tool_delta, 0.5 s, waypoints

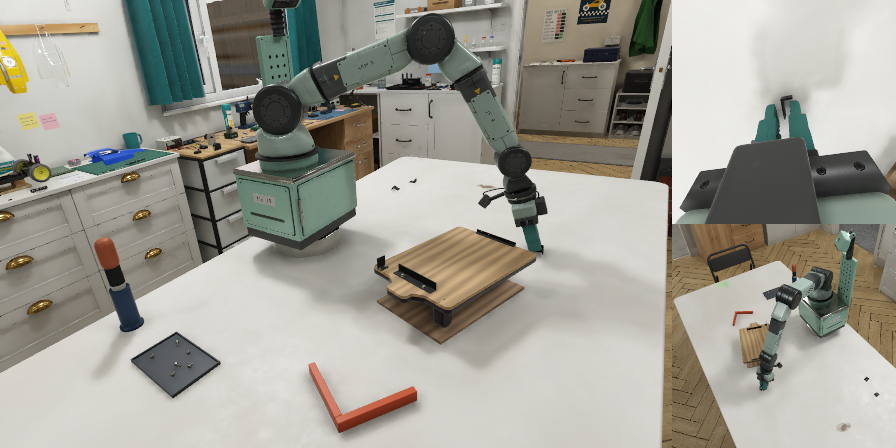R 450 496 894, 29 95 -11, -38 1 -92, 16. Camera 517, -3 41 91, 100 8 0

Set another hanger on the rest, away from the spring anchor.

R499500501500500500487
